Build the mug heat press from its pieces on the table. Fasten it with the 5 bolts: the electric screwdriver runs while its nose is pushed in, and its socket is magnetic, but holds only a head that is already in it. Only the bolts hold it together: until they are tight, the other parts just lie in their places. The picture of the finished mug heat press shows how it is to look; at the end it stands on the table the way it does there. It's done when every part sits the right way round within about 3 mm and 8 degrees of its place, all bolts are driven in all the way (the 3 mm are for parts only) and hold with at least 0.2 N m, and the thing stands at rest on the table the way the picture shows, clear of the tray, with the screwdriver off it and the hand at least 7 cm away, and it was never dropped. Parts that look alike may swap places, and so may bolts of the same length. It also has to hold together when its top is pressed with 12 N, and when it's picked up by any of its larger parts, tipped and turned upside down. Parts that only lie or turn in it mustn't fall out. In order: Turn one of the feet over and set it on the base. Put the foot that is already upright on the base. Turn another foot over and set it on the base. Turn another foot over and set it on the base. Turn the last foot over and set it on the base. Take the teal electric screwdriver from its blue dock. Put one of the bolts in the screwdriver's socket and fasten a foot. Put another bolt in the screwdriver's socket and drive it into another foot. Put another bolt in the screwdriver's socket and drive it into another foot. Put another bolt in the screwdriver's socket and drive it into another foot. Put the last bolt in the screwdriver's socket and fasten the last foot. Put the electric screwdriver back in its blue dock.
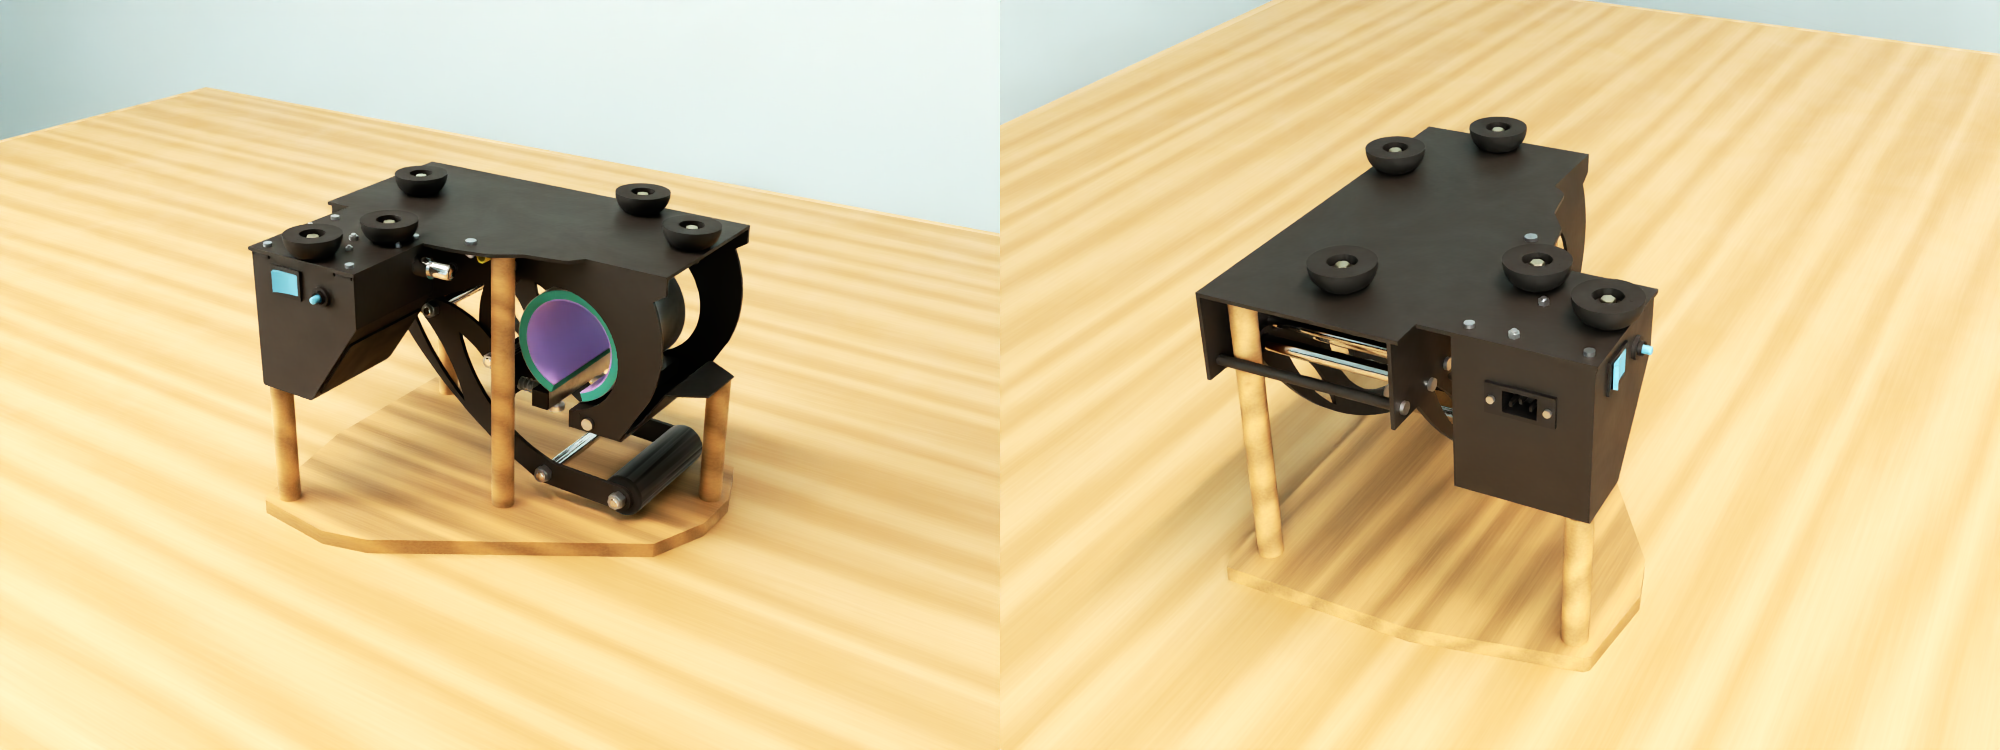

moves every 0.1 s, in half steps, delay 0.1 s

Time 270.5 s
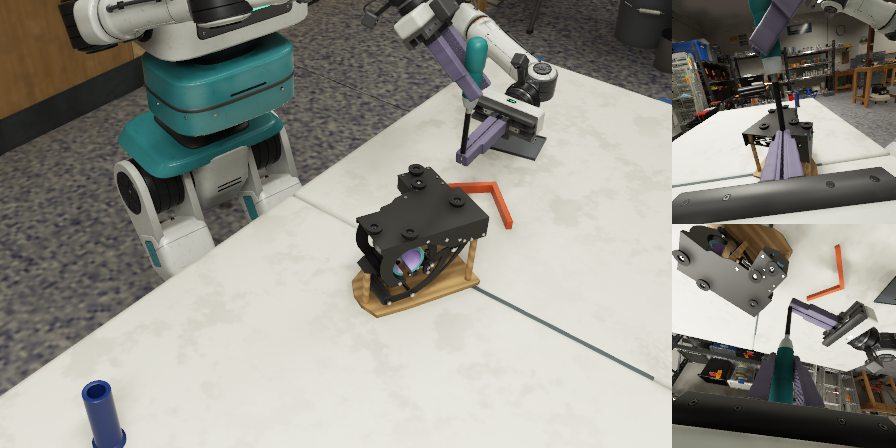C539 R566662543562571467547499588029e462612522 L560697546436517425424498564002e564674659

R502502502
R502500502
R500500502
R500500500
hold
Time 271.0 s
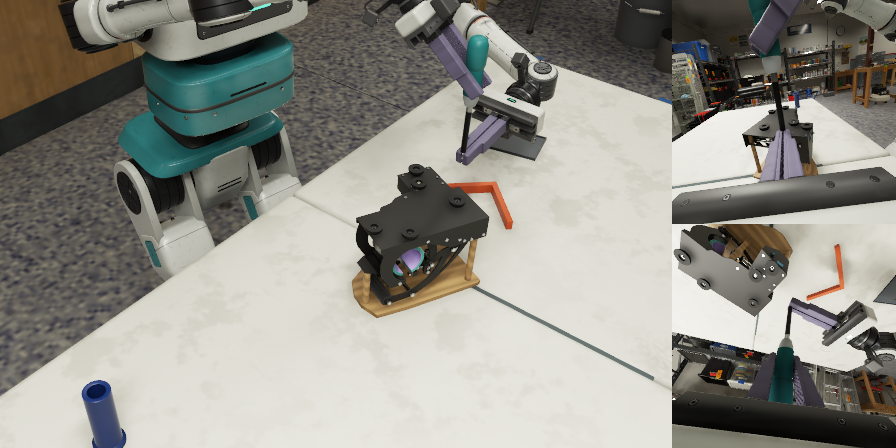C539 R566661543562571467548499588029e462612523 L560697546436516425424499564002e564674658

hold
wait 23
L500498500498500500514
hold
hold
hold
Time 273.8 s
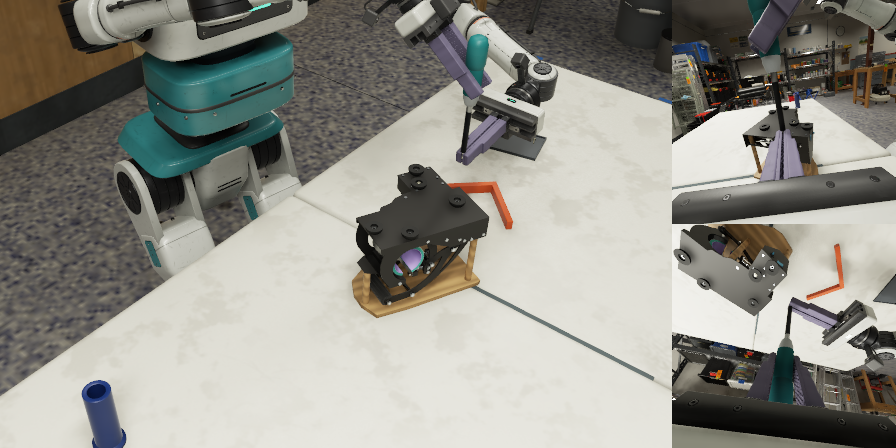C539 R566661543562571467548499588029e462612523 L560697546436516425423499564007e564674659

R498494498 L502504504
R490484492500502500500 L509502512e494508504
R477478487500508500500 L515500519
R463488486500520500500 L517502523
R451500488498532500500 L519500521
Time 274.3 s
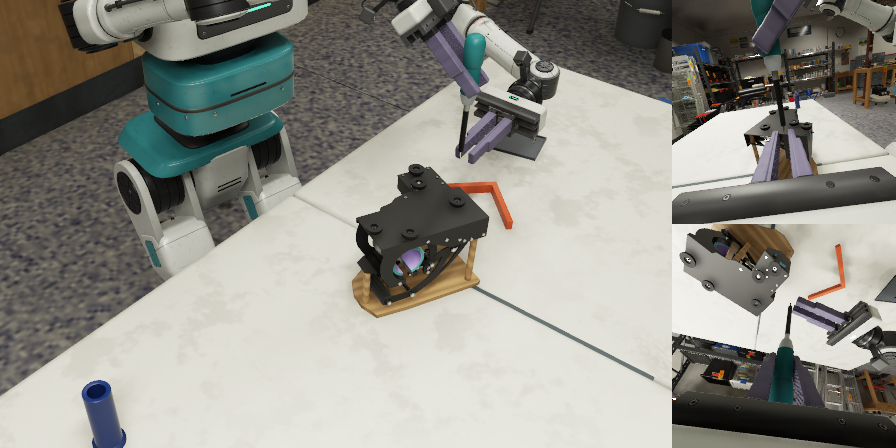C539 R563659541561571466550498587029e461610522 L562696548436515425424499564016e563675659

R447506490498536500500
R446506493500536500500
R443504491500536500500
R450506492500532502500 L500500500
R466512496500524502500
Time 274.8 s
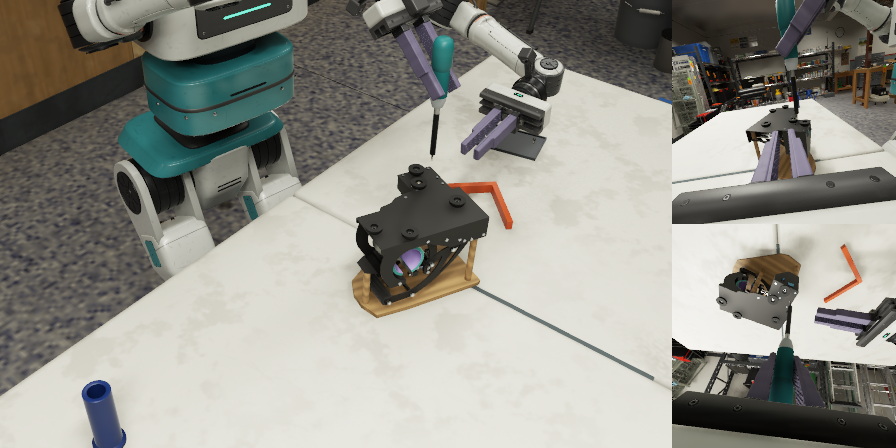C539 R549660538548571448575499566029e461606525 L564696551436515424423499564016e563674660

R480514499500514500500
R490508500500506500500
hold
R500498500
hold
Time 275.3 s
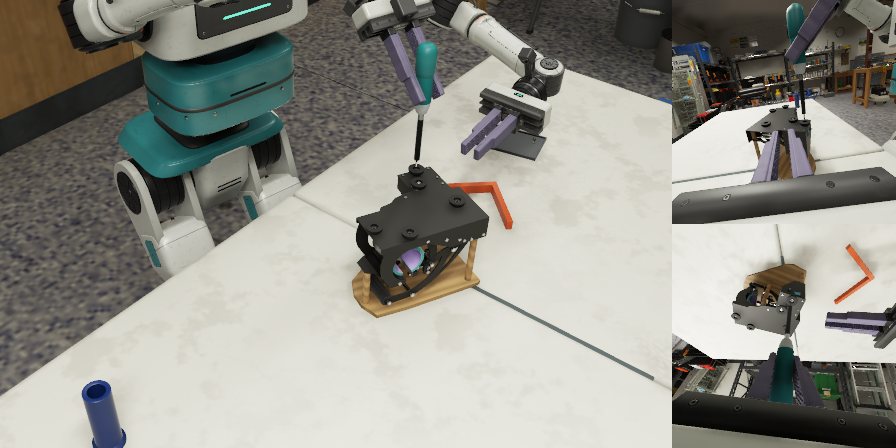C539 R543663538540571442582499557029e462606527 L564696551436515425423499564016e563674660

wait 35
R500500502
R500502504
R502506504
R502506502
R500506502
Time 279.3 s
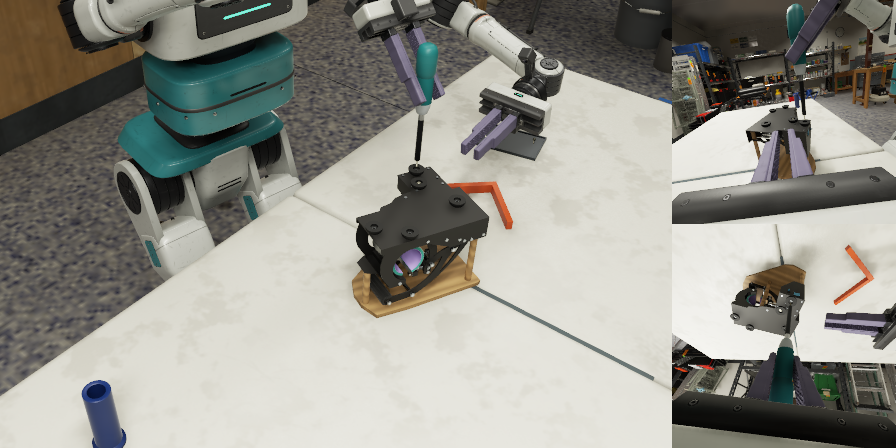C539 R544664538540571443582499557029e462606527 L564696551436515424423499564016e563674660

R498504502
R498504500
R500504500
R500504500
R500504500
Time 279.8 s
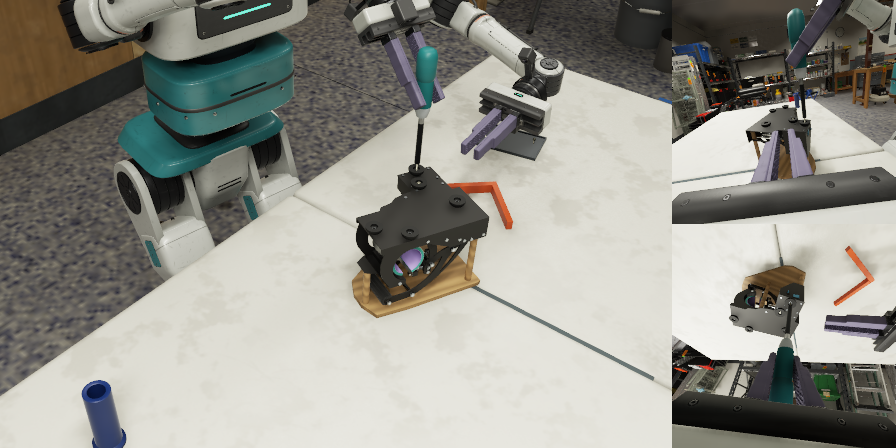C539 R544665538541571443582499557029e463607527 L564696551436516424423499564016e563674660

R498504500
R498506500
hold
R500498500
hold
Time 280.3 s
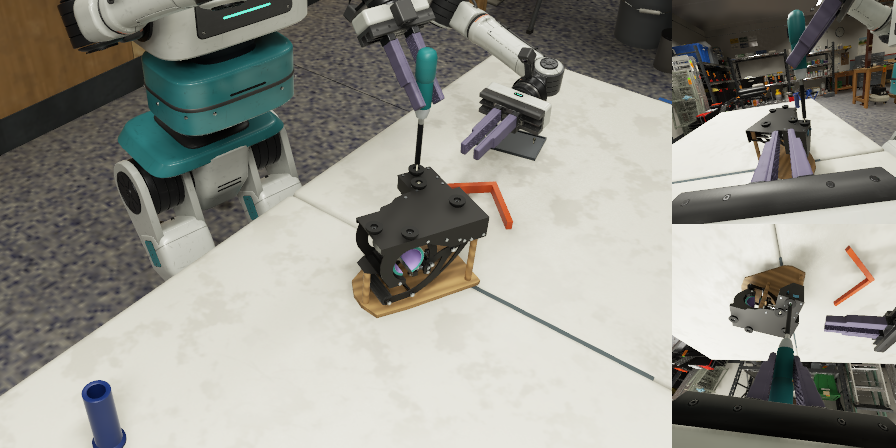C539 R544666538541571442582499557029e463607527 L564696551436516424423499564016e563674660

hold
hold
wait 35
R500496498
R500494498
hold
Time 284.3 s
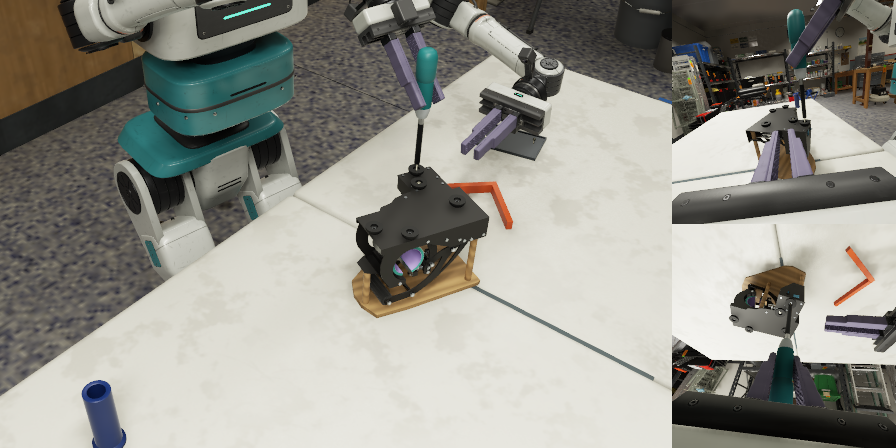C539 R544665538540571443582499557029e463607527 L564696551436515424423499564016e563674660

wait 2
R498500500
R498502500
R498504500
R500504500
R500504500
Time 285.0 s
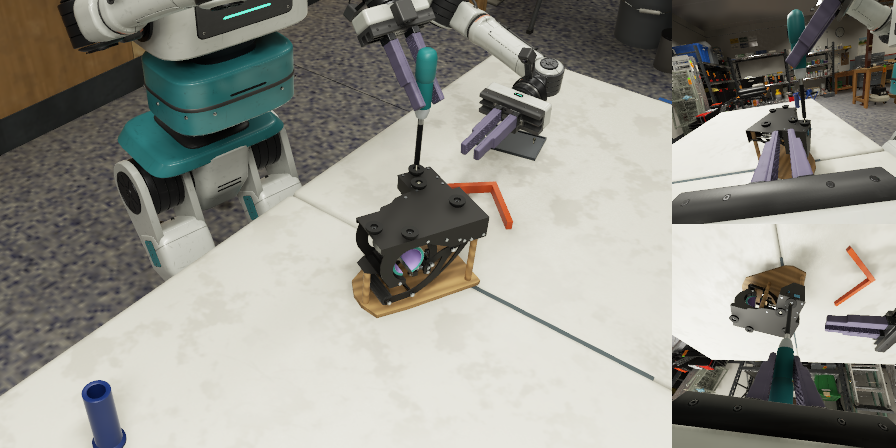C539 R544666538541571443582499557029e463607527 L564696551436516424423499564016e563674660

R500506500
R500508502
hold
R500500500
hold
